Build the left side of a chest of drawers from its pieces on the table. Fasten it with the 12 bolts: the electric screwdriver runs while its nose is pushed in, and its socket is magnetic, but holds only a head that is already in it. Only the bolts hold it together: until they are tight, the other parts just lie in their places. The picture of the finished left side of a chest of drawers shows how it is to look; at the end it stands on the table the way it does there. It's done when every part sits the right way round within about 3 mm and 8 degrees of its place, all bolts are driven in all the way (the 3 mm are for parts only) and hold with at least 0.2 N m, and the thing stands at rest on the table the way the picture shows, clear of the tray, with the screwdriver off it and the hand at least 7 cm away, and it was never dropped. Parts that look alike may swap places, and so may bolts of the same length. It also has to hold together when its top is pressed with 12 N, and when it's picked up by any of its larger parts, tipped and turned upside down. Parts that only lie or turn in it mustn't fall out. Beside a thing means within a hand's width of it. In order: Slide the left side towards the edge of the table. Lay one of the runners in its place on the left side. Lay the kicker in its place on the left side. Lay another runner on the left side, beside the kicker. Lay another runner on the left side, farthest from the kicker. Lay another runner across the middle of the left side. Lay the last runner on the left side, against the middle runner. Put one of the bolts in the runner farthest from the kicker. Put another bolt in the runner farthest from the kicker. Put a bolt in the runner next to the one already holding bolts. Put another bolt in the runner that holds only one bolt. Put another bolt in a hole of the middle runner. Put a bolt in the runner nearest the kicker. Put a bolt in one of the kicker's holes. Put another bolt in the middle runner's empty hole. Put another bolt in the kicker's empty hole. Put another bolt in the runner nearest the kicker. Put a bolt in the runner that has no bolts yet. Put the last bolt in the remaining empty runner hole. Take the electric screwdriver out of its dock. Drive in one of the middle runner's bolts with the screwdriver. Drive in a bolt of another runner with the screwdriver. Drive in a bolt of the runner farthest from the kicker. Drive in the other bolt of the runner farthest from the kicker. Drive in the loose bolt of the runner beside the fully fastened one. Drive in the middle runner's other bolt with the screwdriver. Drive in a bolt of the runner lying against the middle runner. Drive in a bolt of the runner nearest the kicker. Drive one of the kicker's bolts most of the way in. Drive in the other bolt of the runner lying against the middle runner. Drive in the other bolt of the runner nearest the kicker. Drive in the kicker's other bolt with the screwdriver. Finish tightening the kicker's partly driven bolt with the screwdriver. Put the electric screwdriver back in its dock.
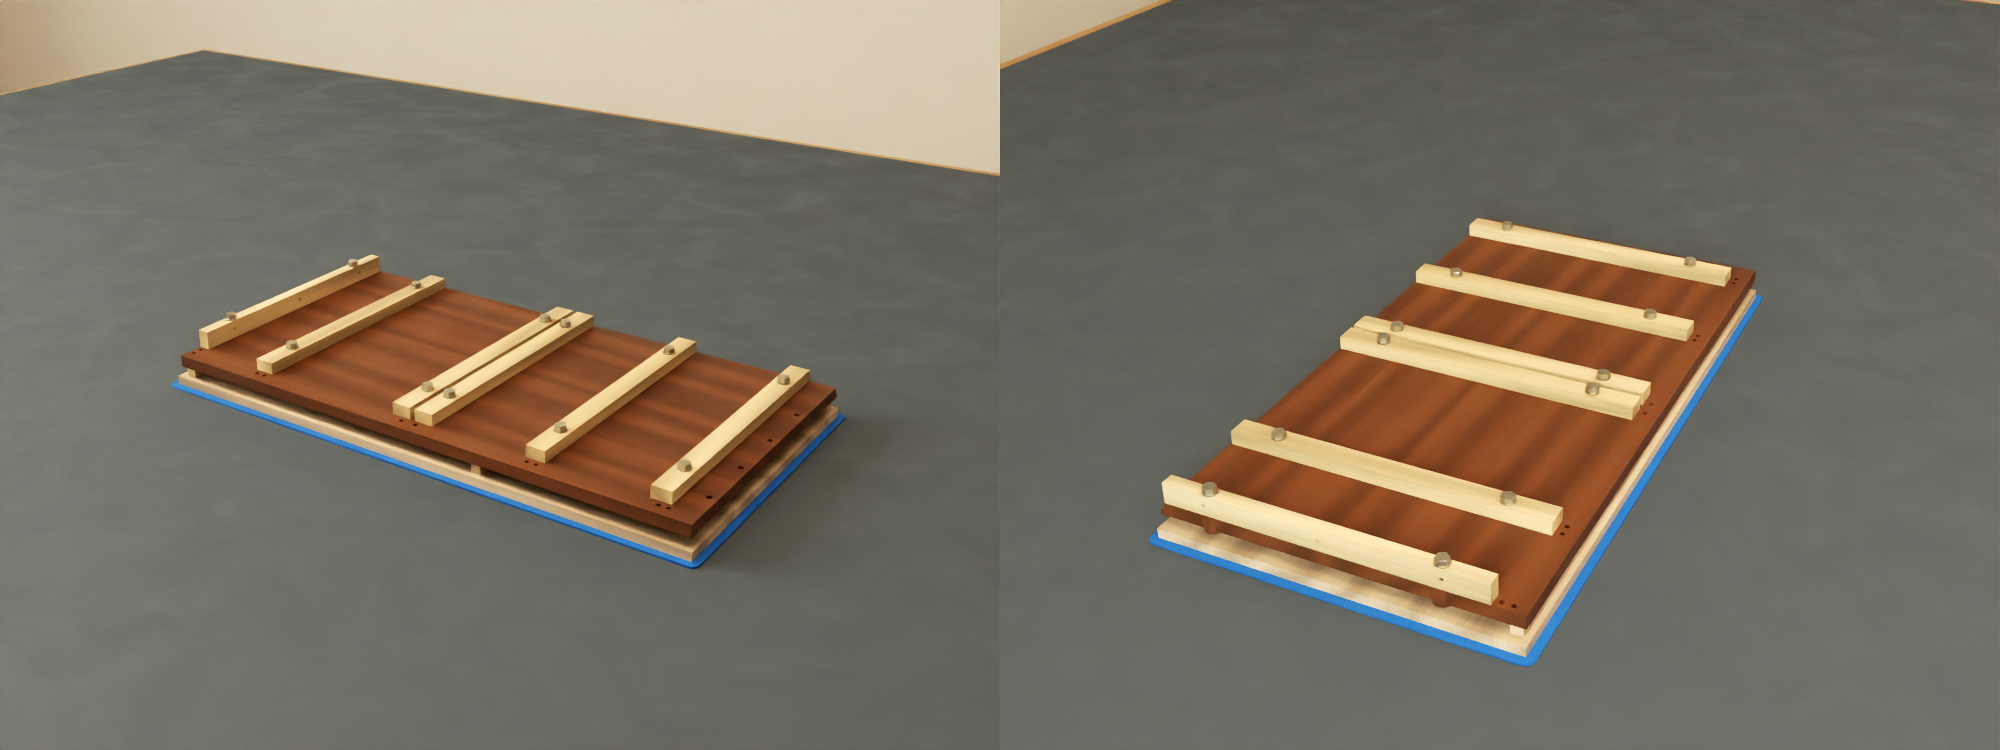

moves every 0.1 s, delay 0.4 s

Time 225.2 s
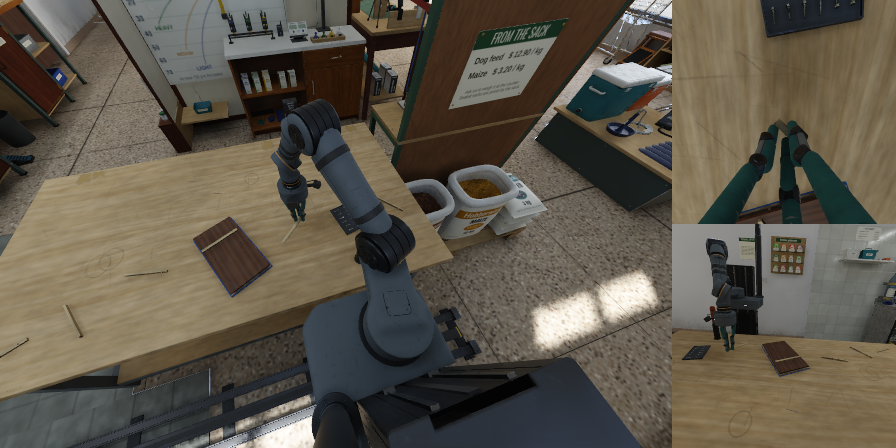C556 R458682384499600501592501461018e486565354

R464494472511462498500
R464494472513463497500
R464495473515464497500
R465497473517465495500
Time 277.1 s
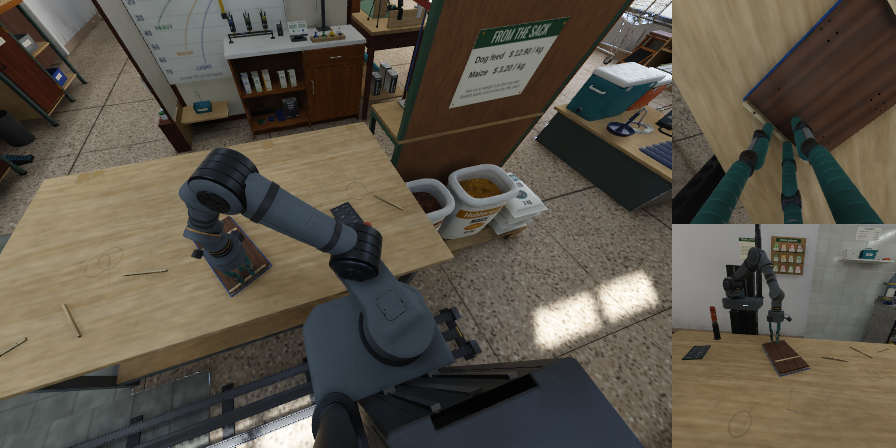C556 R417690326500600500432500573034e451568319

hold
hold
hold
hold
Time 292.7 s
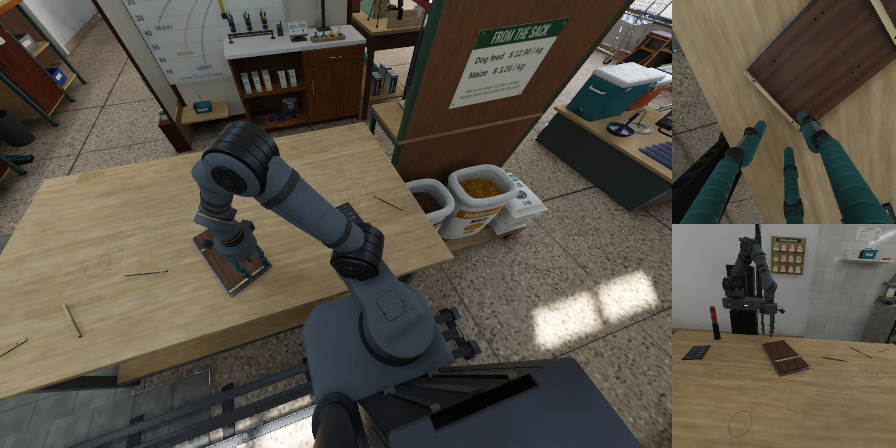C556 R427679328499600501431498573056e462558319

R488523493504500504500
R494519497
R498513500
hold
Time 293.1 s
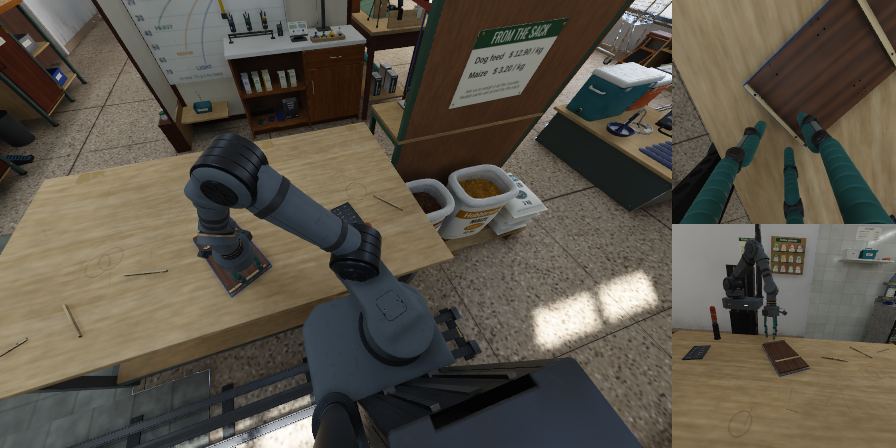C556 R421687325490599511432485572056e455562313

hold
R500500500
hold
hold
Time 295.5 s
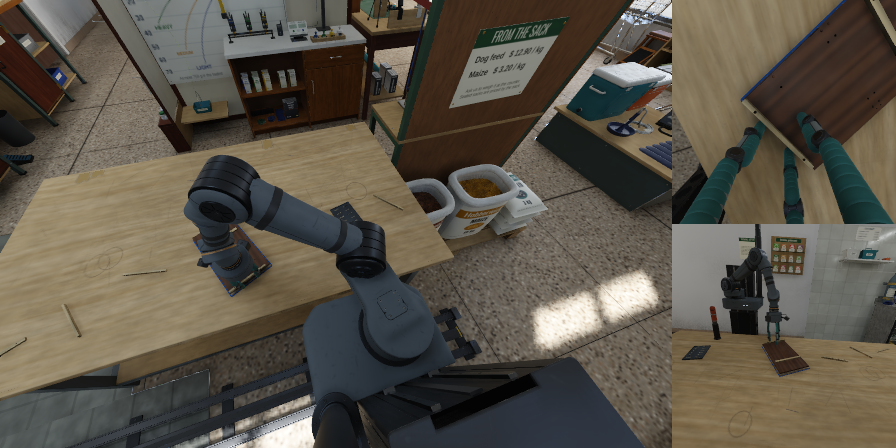C556 R418693325488599513432483572056e454568313

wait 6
R501500499
R502498498
R502493499
R503487501
R507481503498500498500
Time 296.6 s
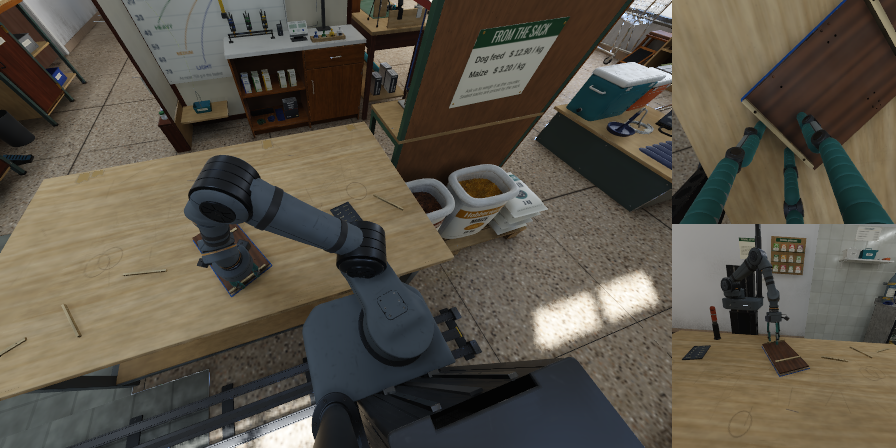C556 R418693324488598513432483571056e454568313

R512478505496500496500
R516478507494500495500
R518481508493500494500
R516486507493500494500
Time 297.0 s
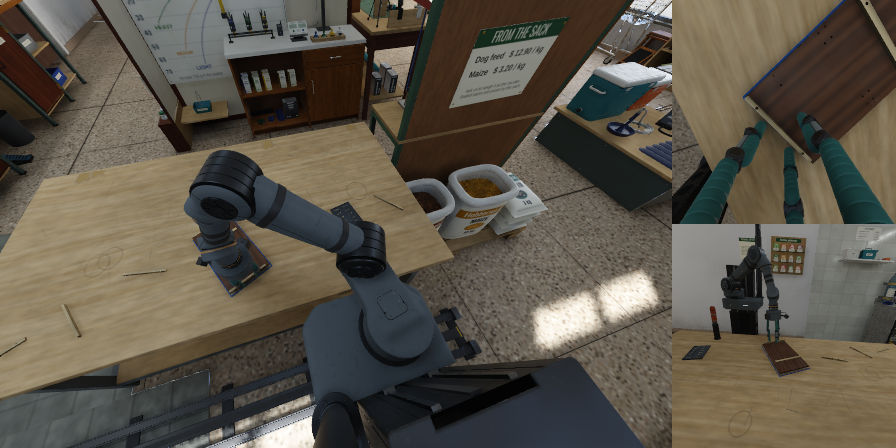C556 R420686325489599511432485572056e456563313

R512491505494500494500
R506495502
hold
hold
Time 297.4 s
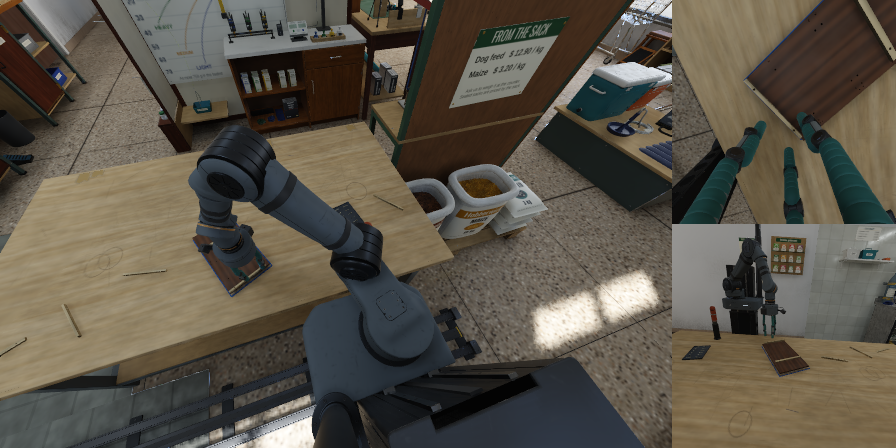C556 R427679328497600502431497573056e462557318

hold
hold
hold
hold
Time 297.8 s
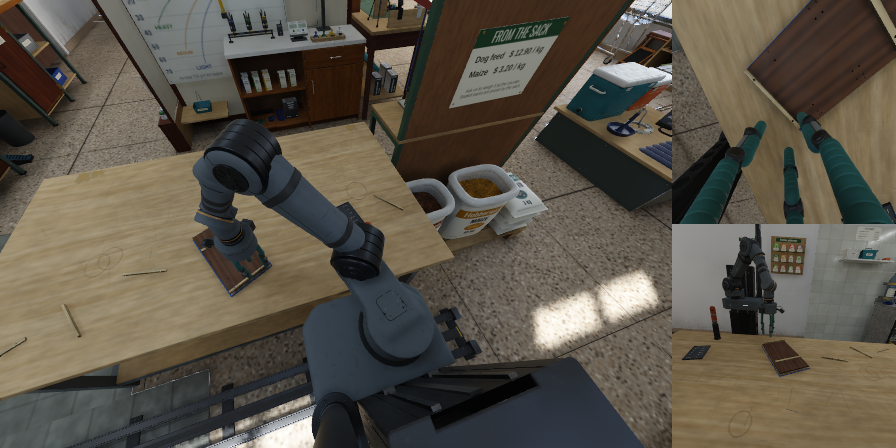C556 R428678328499600500431500573056e463557320

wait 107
R500500500500500500478
R503497502
R508491506
R517488513500498500500
R528489520500495500500
R536494524500491500500
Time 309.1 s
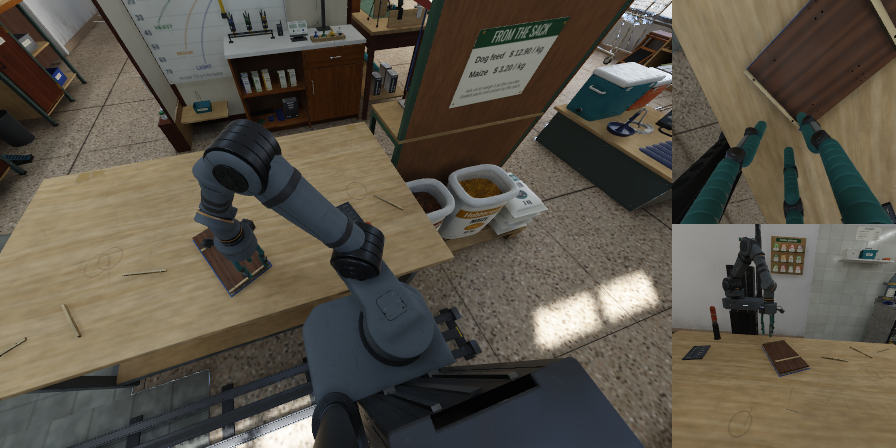C556 R429677329499600500431500573042e464556320

R539498526500487499500
R541499528500484499500
R542500529500483500500
R543500528500482500500
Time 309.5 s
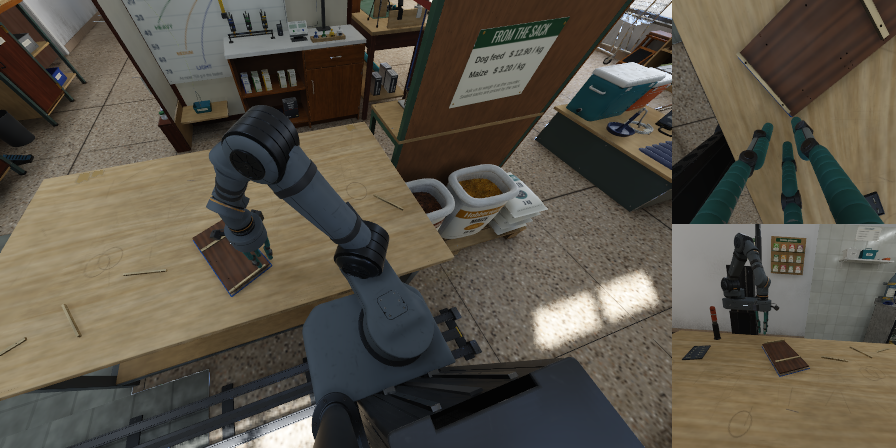C556 R439673336499600500426499567034e473552324

R543500527500482499500
R542501527500482499500
R541502529500481499500
R541503530500481499500
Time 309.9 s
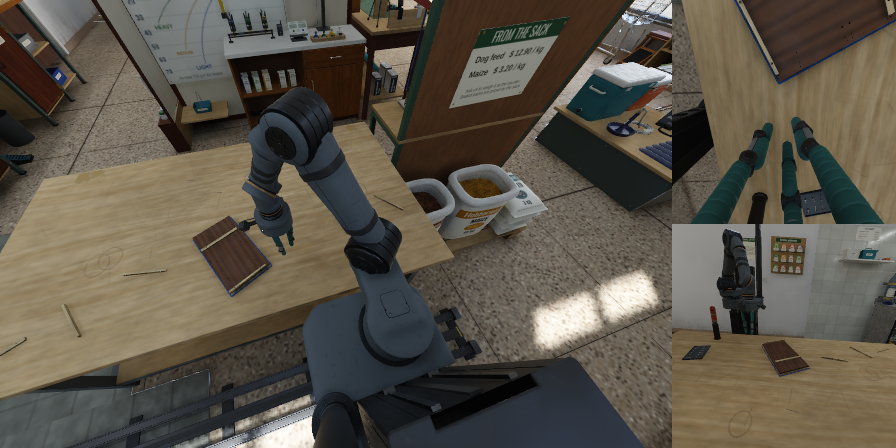C556 R457673348499600500412499547034e486550332

R541503530500481500500
R541502529500481500500
R541501529501481500500
R540502528501481500500
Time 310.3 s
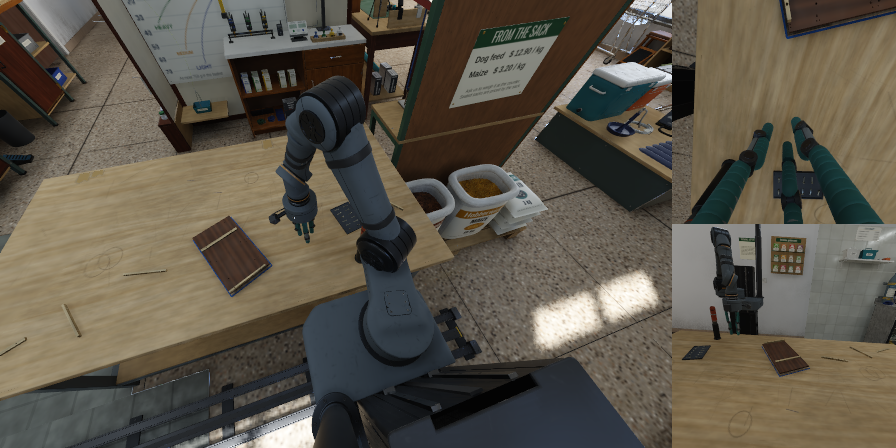C556 R478674362500600500401500517034e499550340

R540504528501481499500
R540504529500481499500
R540503530500481500500
R541503529501481500500
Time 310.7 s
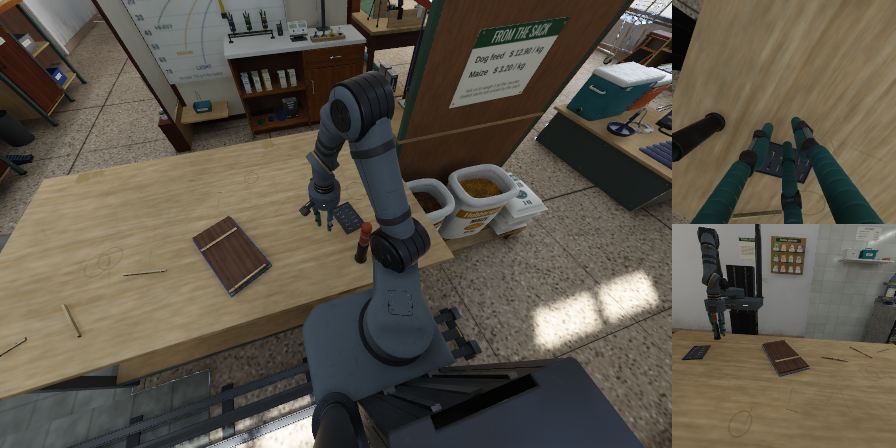C556 R493675373499600500400499492034e512551347

R543503528501481499500
R542503528501481499500
R540504529500481500500
R539504529500481500500
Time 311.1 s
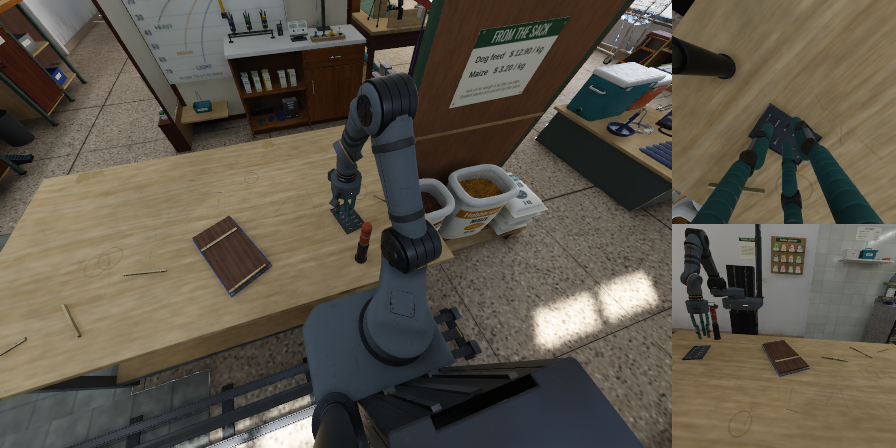C556 R510676385499600500406499465034e524554354

R540504528501482500500
R541503528501483500500
R541502528501483499500
R540503527501485499500
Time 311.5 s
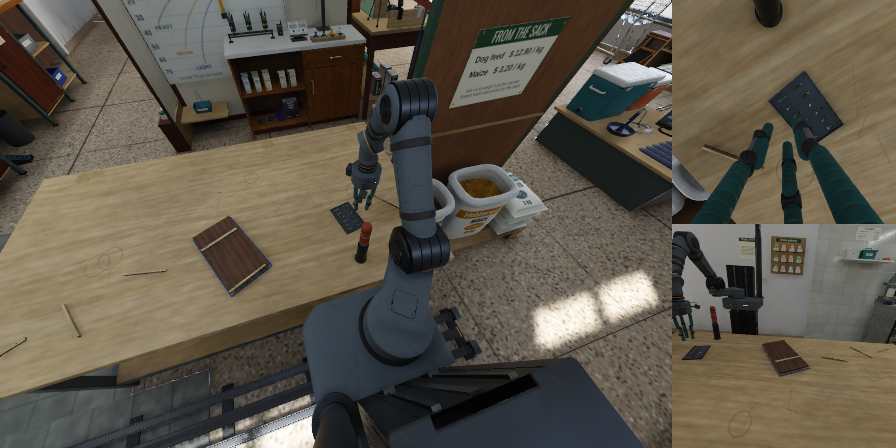C556 R530678399499600499422499437034e535559360

R536504525501488500500
R530505521501493500500
R522507515501497499500
R512505509
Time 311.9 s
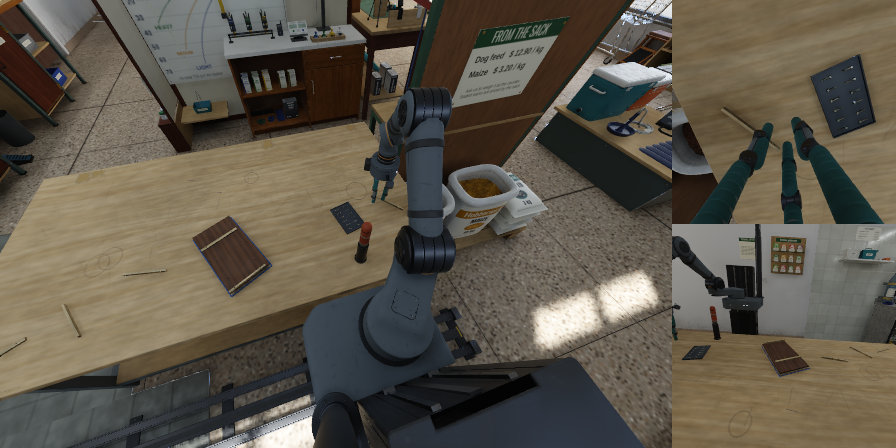C556 R545679409500600500437499422034e546566366

hold
hold
hold
R500501500500500500500
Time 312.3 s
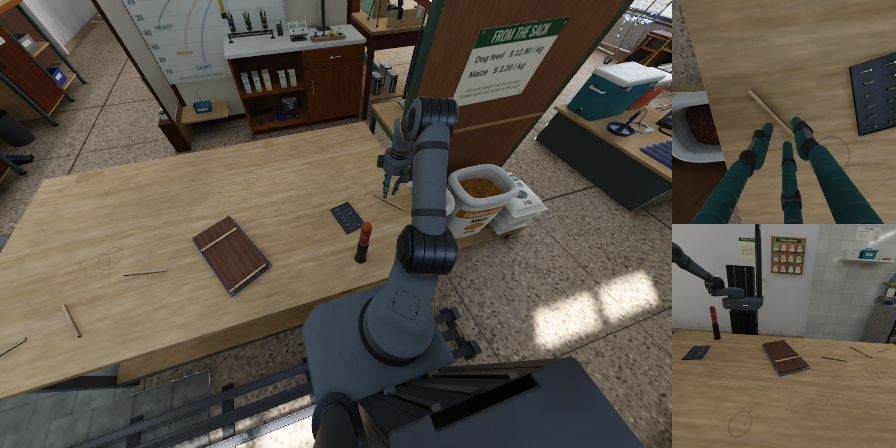C556 R556681416500600500443500418034e552572369

hold
hold
hold
hold
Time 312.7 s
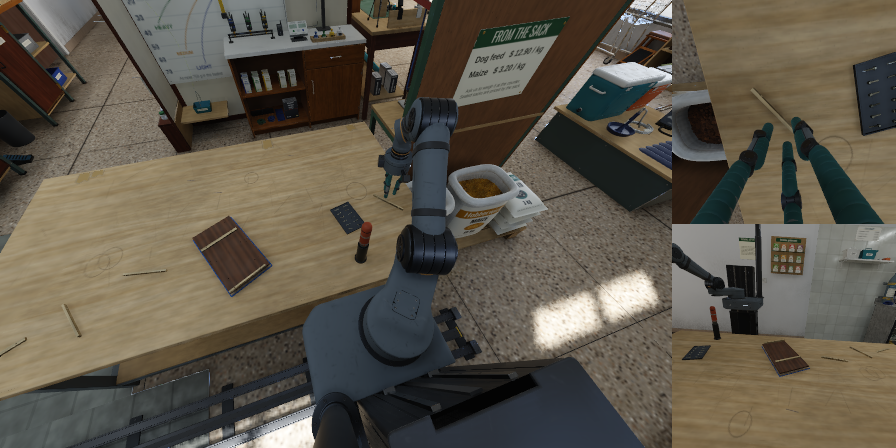C556 R556681416500600500443500418034e552572369

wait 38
R501503501
R504509502
R507517503
R510525503
R509526502
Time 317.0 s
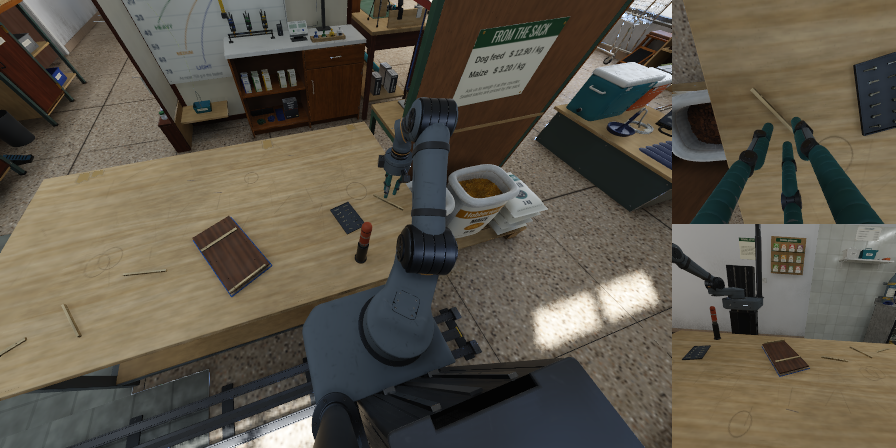C556 R556682417500600500443500418034e552572370

R505522501
R502514501
R500507500
hold
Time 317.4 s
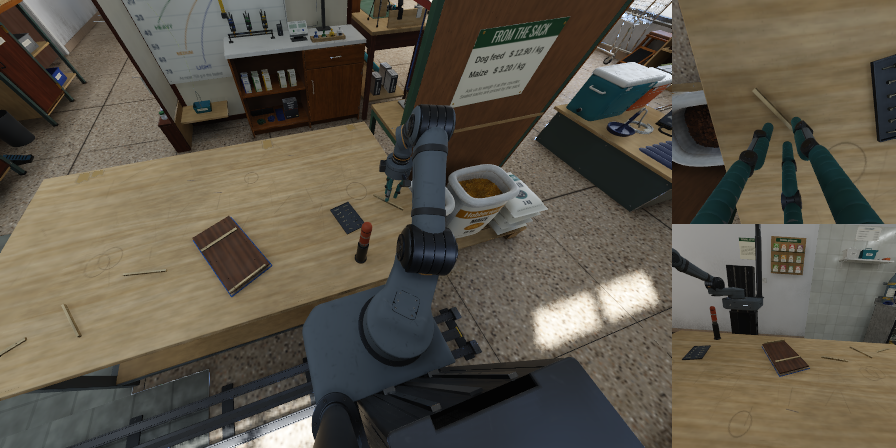C556 R559692417500600500443500418034e554579373

R500500500
hold
hold
hold
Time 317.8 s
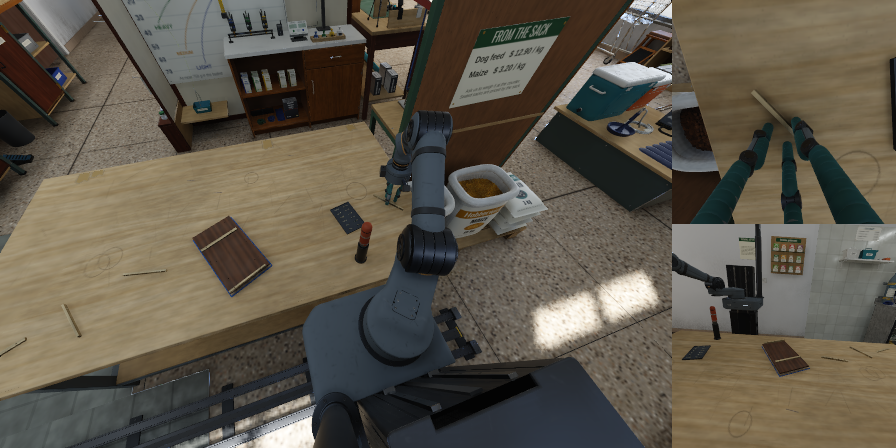C556 R560695418500600500443500418034e555581374

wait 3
R500501500
R500503501
R500505501
R500505500
R500504500
R500500500
hold
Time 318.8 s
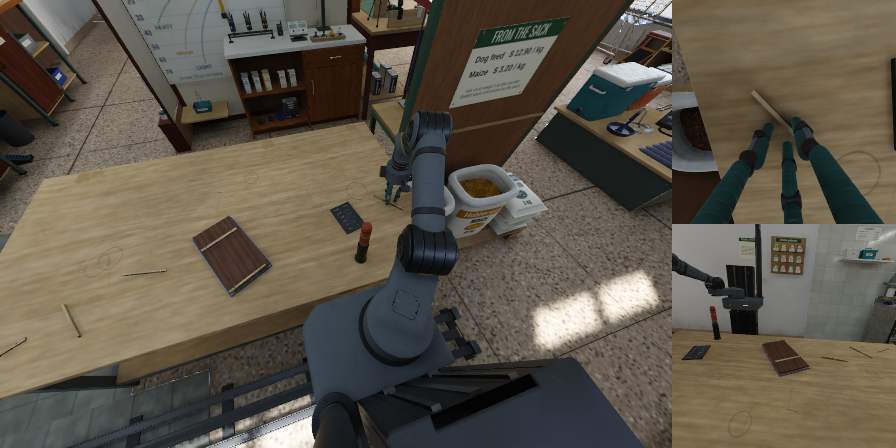C556 R560696418500600500443500418034e555582375

hold
hold
hold
hold
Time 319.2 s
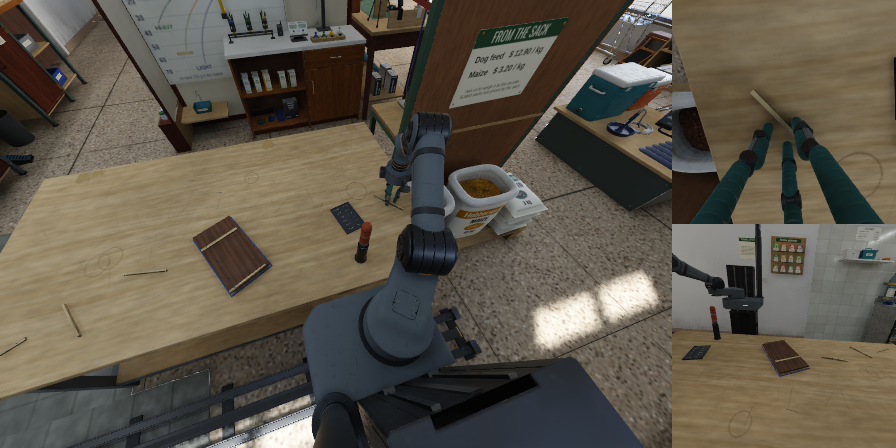C556 R560696418500600500442500418034e555582375

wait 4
R500498500
R500496501
R501495502
R502497502
R502498503
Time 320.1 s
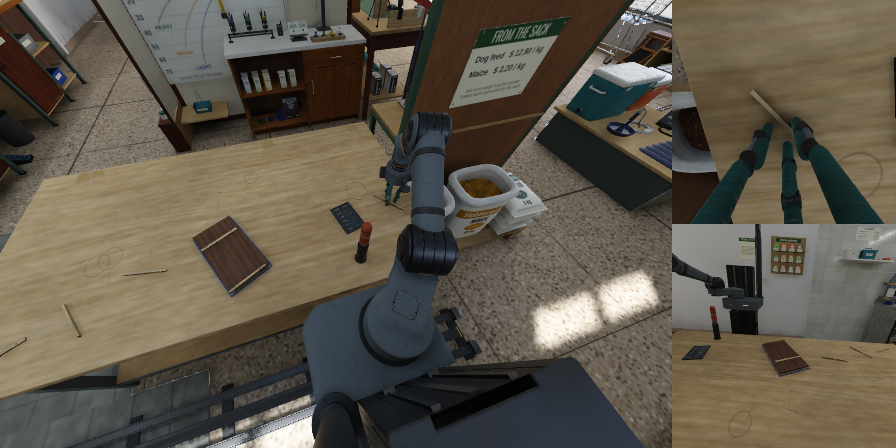C556 R560696418500600500443500418034e555582375

R502497503
R502497504
R502499504
R503500504
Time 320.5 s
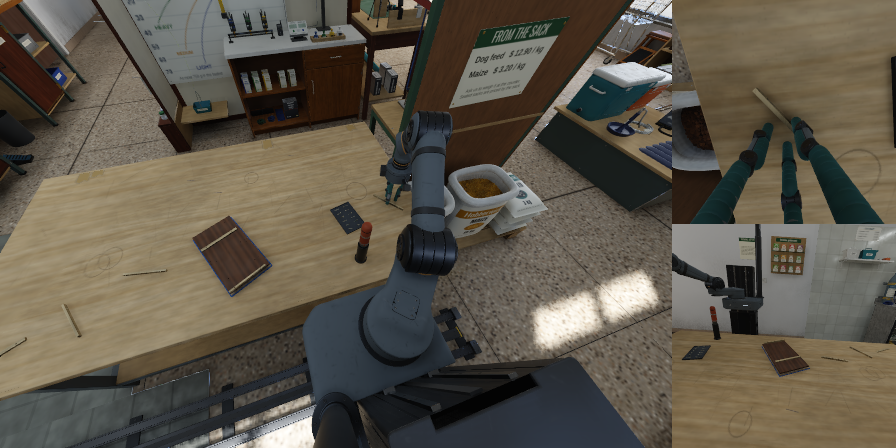C556 R560695419500600500442500418034e555582375

R504500504
R503499504
hold
hold
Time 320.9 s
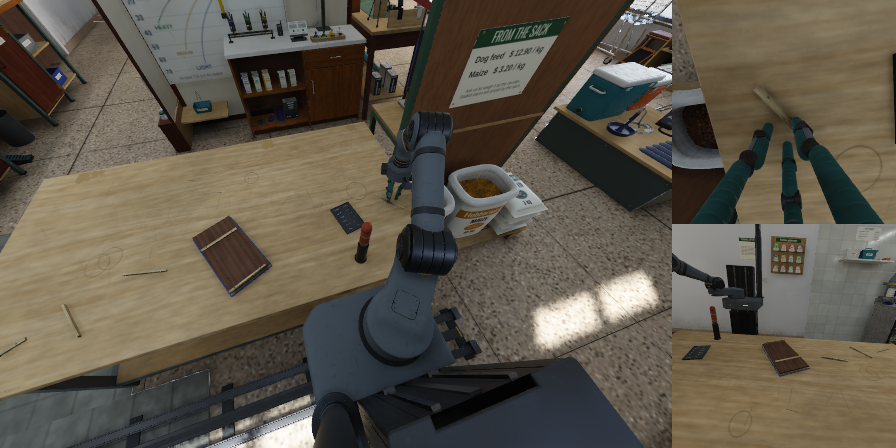C556 R561694420500600500442500418034e556583375

hold
hold
hold
hold
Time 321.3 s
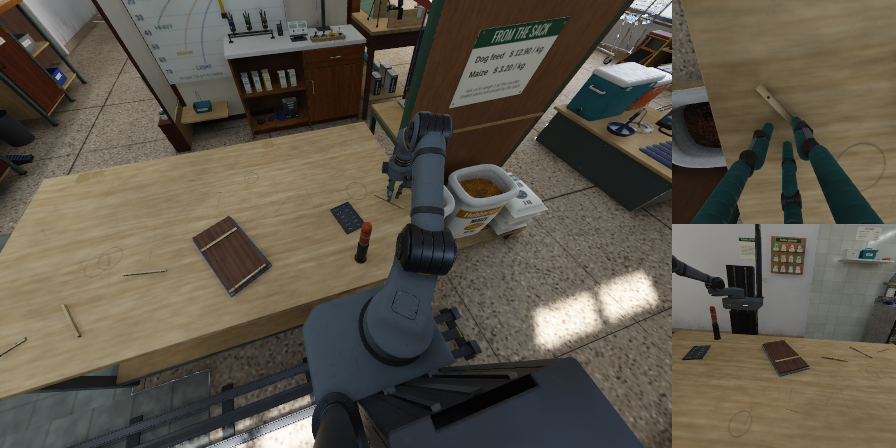C556 R562694421500600500443500418034e556583375

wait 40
R497503496
R494506492
R494505493
hold
hold
hold
hold
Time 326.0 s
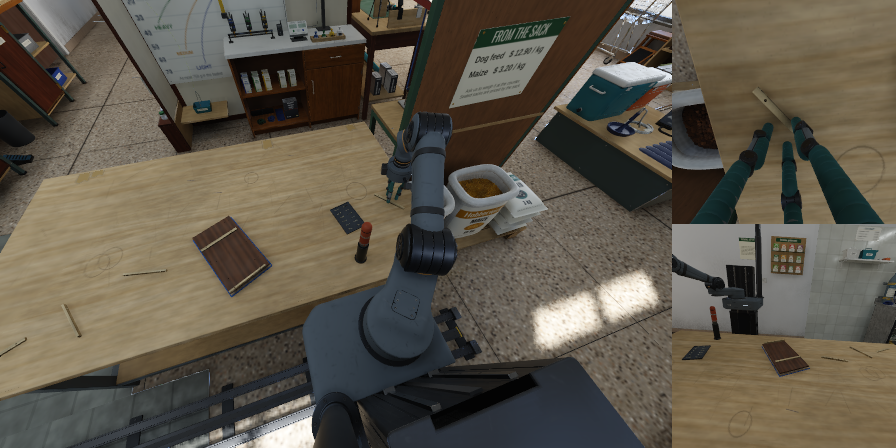C556 R561695419500600500443500418034e555583375

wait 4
R500502500
R500503500
R500504500
R500503500
R500500500
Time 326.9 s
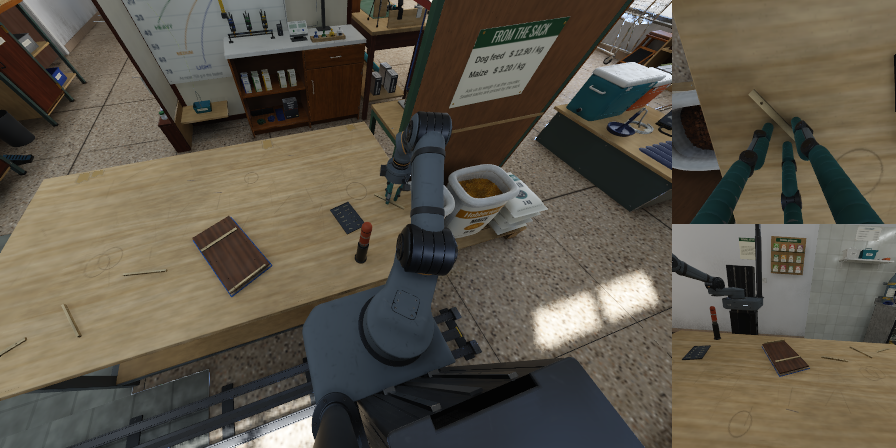C556 R560695419500600500443500418034e555583375

hold
hold
hold
hold
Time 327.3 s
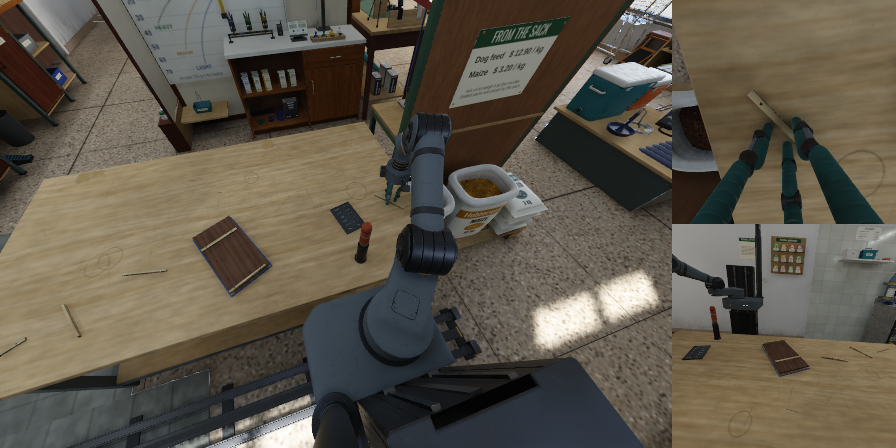C556 R560696419500600500443500418034e555583375

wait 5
R500500500500500500480
hold
hold
hold
hold
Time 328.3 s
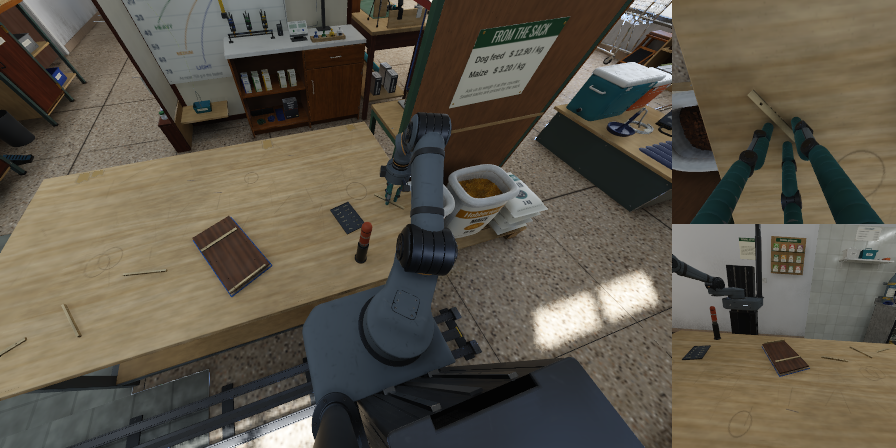C556 R560696419500600500442500418033e555583375

hold
hold
hold
hold
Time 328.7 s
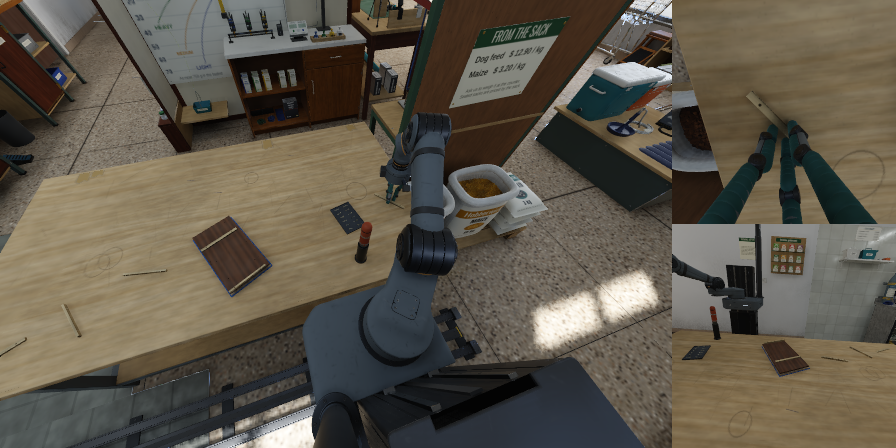C556 R560696419500600500443500418018e555583375

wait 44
R500496499
R499488499
R497477498
R494467494
R490461488497500502500
R485460481493500504500
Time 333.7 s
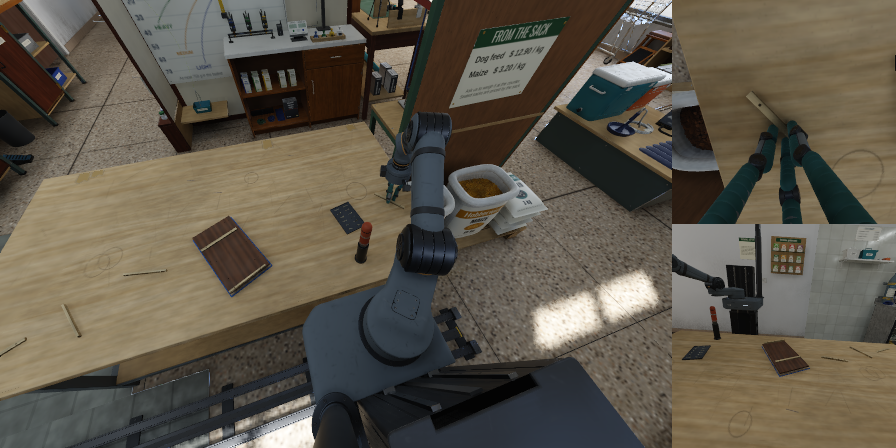C556 R560693419500600500442500418018e555581374

R480463476489500507500
R477466472485499509500
R475467469482499510500
R473468467481499511500
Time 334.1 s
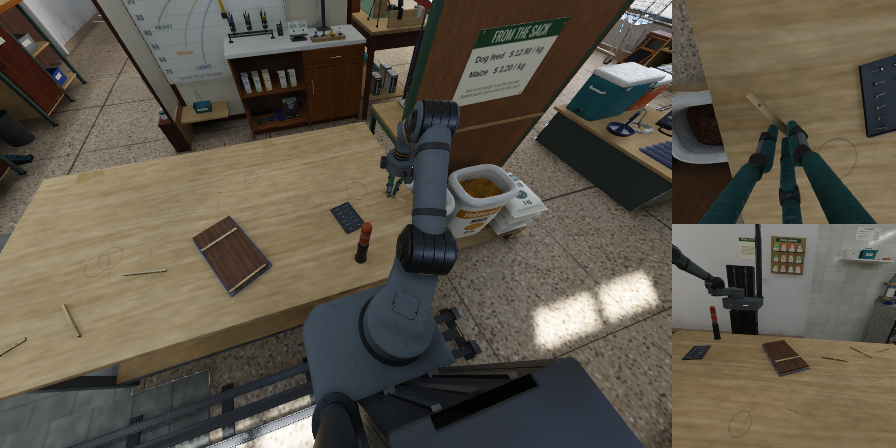C556 R555677413496600495443494418018e553570369

R472469467480499512500
R472469466479499513500
R471471465478500513500
R469471465478500513500
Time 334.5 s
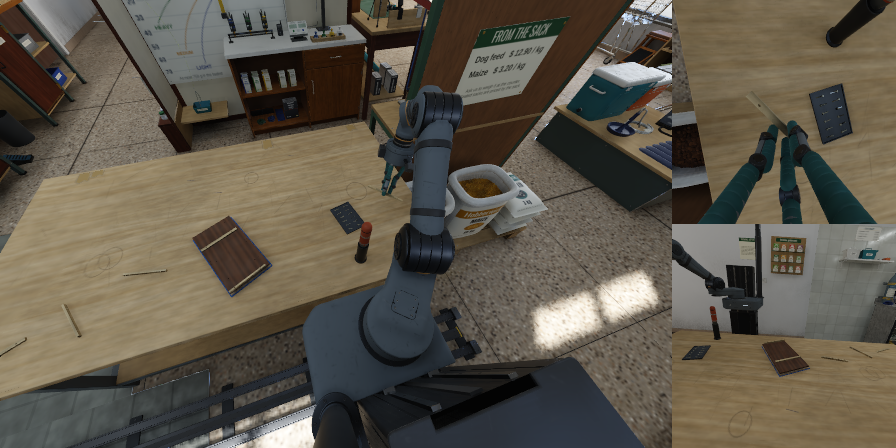C556 R544662400482594472447467422018e552568367

R469470465478499514500
R470469465478499514500
R471469465478499514500
R471470465478499514500
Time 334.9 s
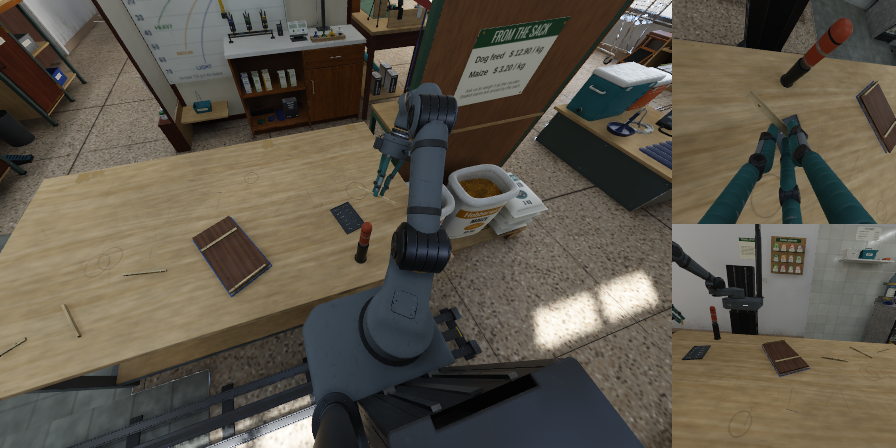C556 R533651387468580449455440434018e551571370

R470472466478499514500
R471473466477500515500
R471474466477500515500
R470475465477500514500
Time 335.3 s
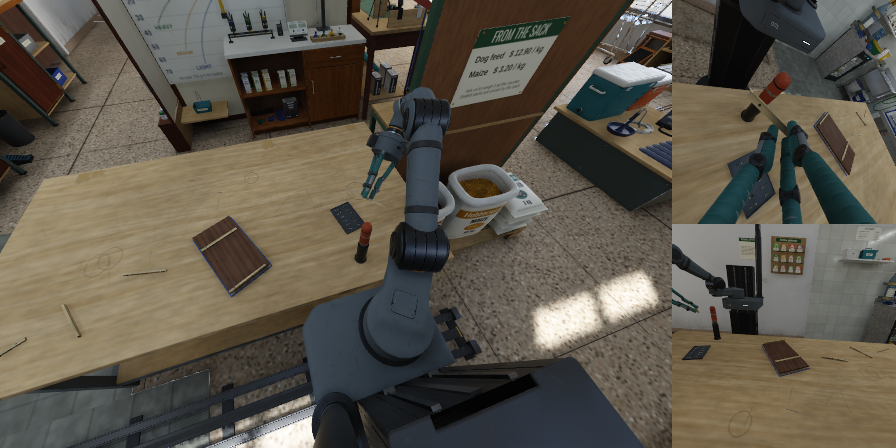C556 R521638372456553428470415456018e549574372

R469480464479499513500
R471489466483500511500
R476500472488500508500
R486510484
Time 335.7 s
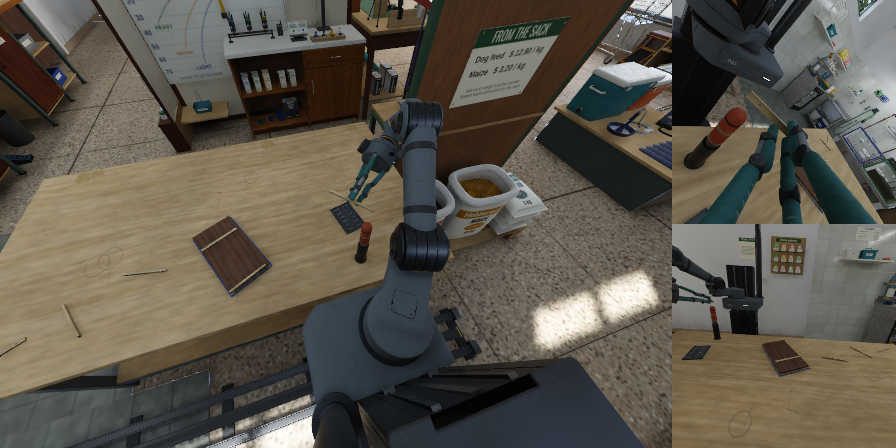C556 R508626357449518416490402485018e545576374

R493514493
hold
hold
R500500500
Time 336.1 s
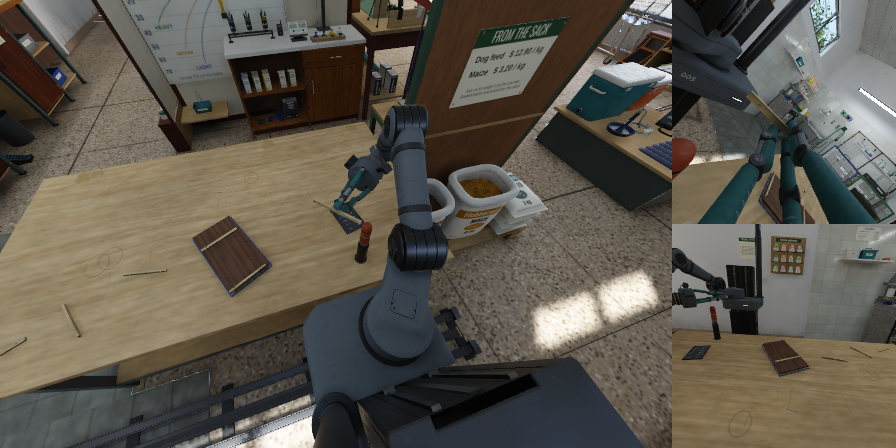C556 R498626346448496415502400503018e539580376

hold
hold
hold
hold
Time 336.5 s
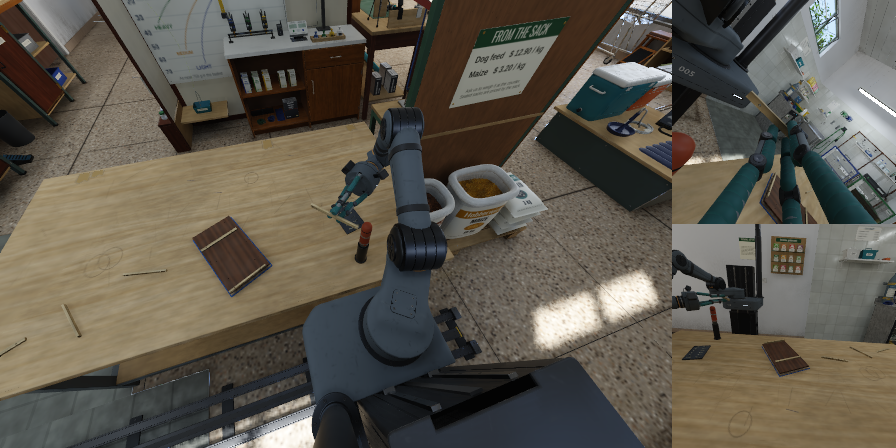C556 R498627346448497415502400503018e538580376

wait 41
R499501499501500498500
R494503498504500492500
R487506497508500485500
R479511496512502477500
R472516496514504470500
R466521495516507466500
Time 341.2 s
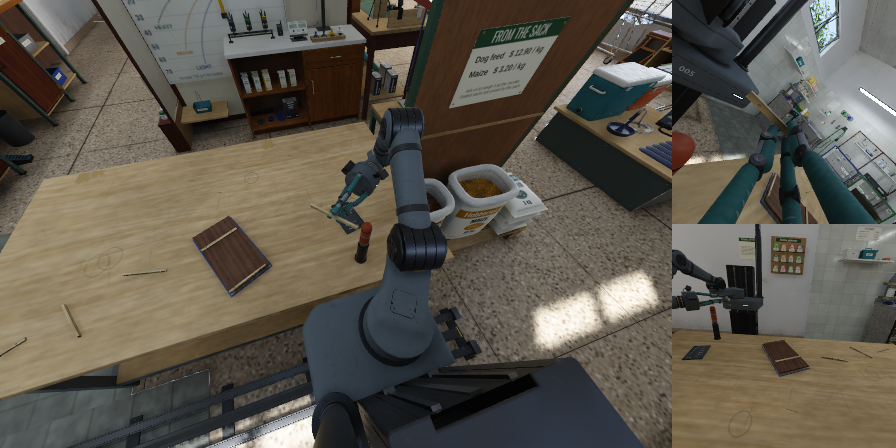C556 R497628345448499415499400502018e537578375

R462524495517510464500
R460526495516514465500
R460527495515516467500e468472457
R461528495514518470500
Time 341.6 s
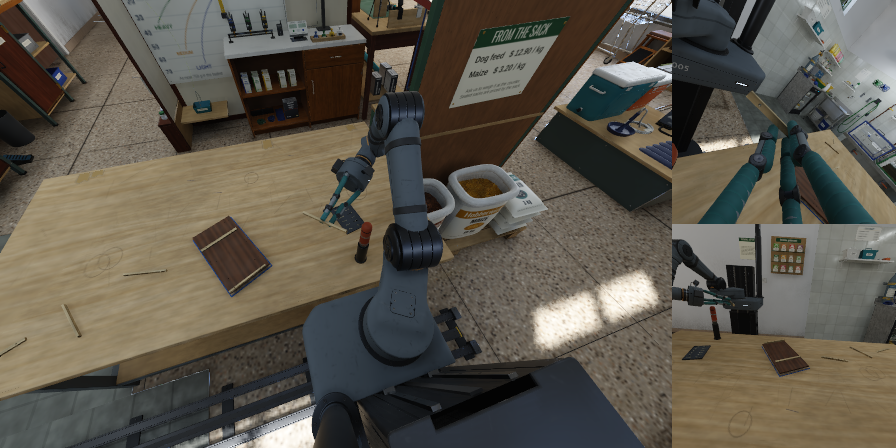C556 R487633343451532419463408486018e528562364

R461528495514520472500
R460528495513522475500
R459528495512522478500
R460528495512523480500
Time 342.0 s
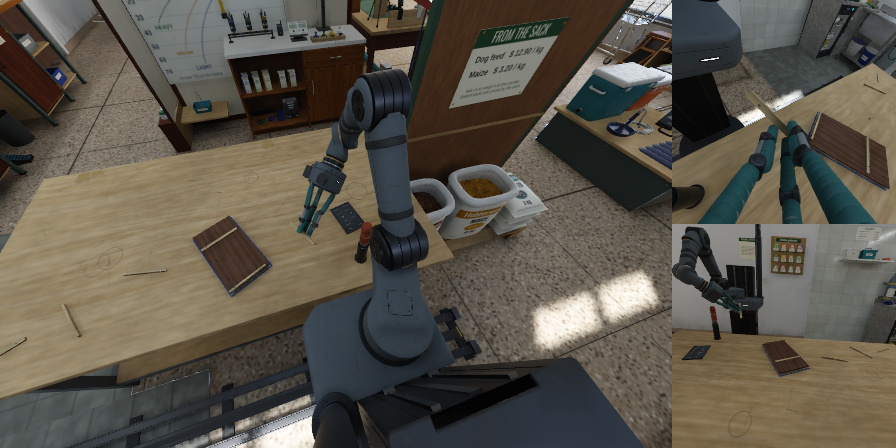C556 R468646341465574442417447483018e513549347

R461528495512524482500
R461528494511525484500
R460529494510525485500
R460530495510525487500
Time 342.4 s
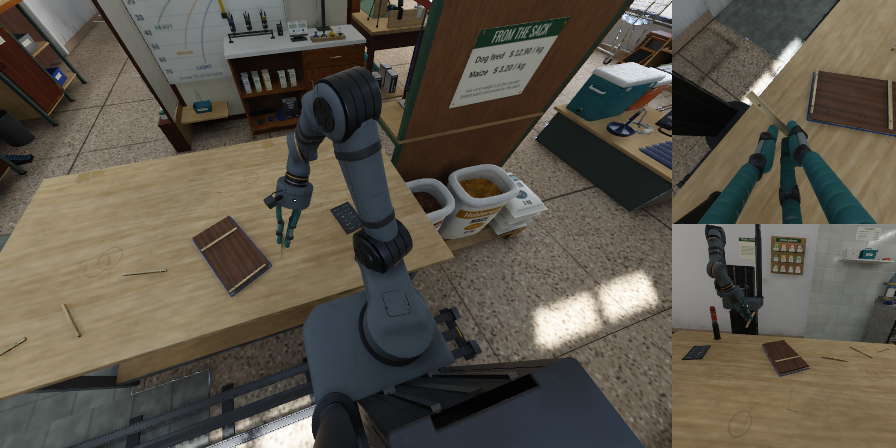C556 R451658339479592466402480507018e494547336

R460529496510525490500
R460528495510525492500
R462526493509523493500
R465525493508519495500
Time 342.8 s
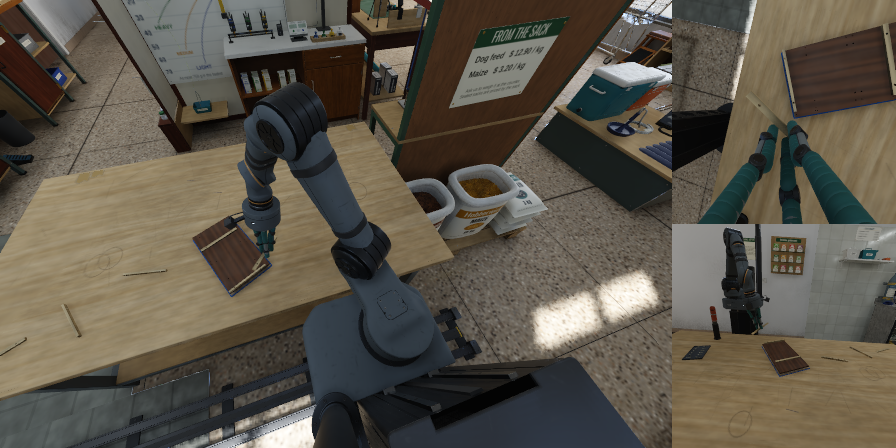C556 R436669337490598482407497537018e472552329

R471523495506513497500
R481521497503506499500
R490516498501502500500
R496509500
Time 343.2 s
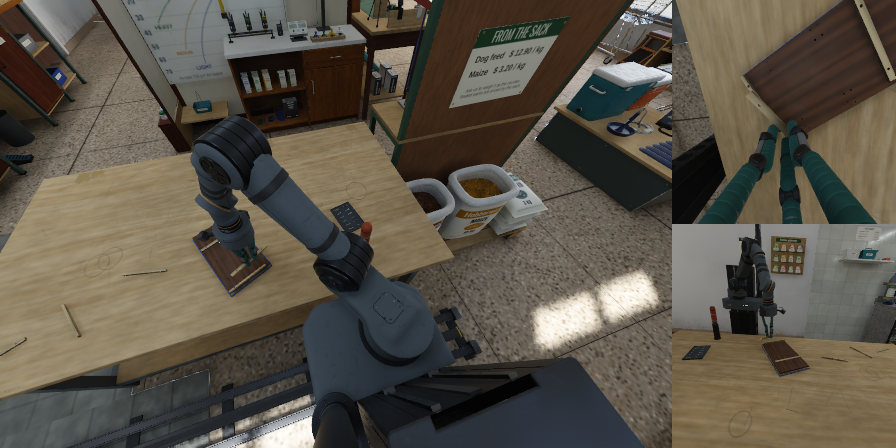C556 R419680334498600496425501566018e451561321

hold
hold
hold
hold
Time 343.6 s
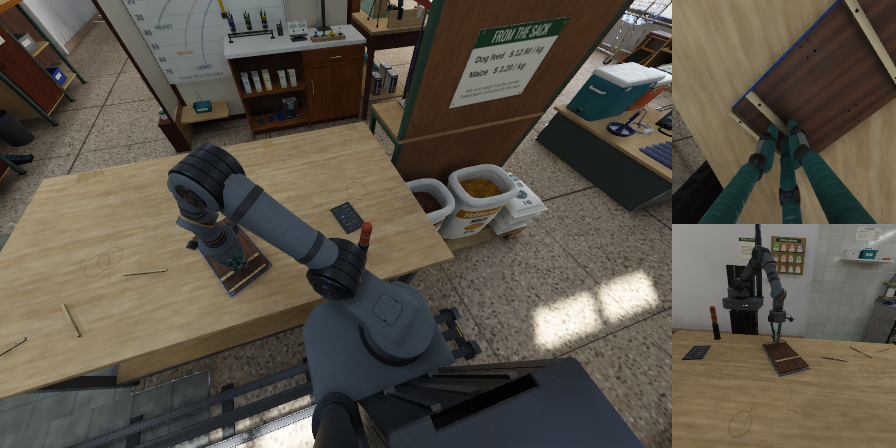C556 R411688332500600500432500573018e444567319

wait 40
R500502500
R500505500499500500500
R500506500
R500506501
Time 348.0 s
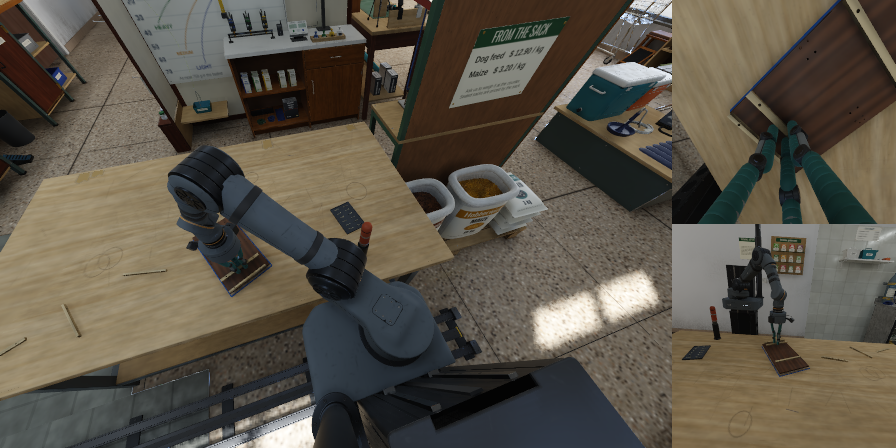C556 R411688333500600500432500573018e444567319

hold
R500501500
hold
hold
